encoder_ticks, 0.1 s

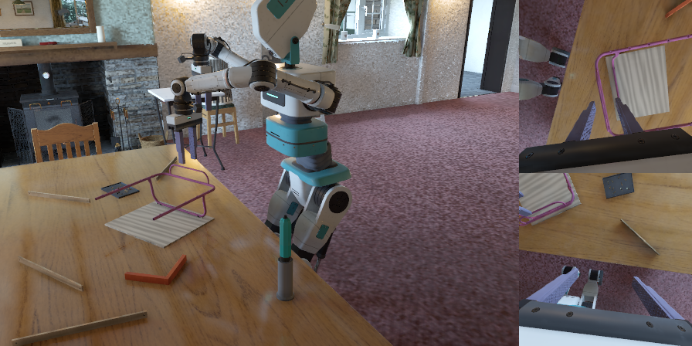R joints 131 49 -103 112 -58 98 -118, 371 -209 1085, 0 0 -100, 0 -100 0, 128. L joints 114 15 -116 73 -62 80 -12, 535 89 962, -1 0 -100, 88 47 0, 47. Torso joints 329. Base. Camera 942 1620 1477, -39 -85 -35, -91 42 -2
3539,2607,879,3324,1382,3159,707,128,3341,2220,724,2880,1345,2954,1907,47,329,0,0,2048

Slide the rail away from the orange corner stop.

3539,2606,879,3323,1383,3159,707,128,3319,2196,720,2873,1335,2924,1946,47,329,0,0,2048
